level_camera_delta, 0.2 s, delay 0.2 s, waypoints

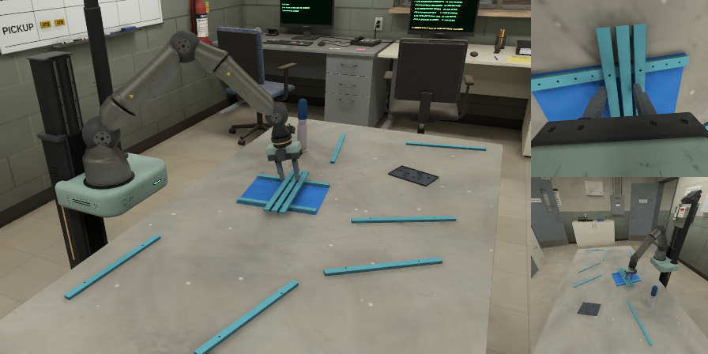R 73 692 1479, 20 98 -7, 92 -21 -32, 44. Base. Camera 725, -1 42 91, 100 2 0

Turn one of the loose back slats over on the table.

hold
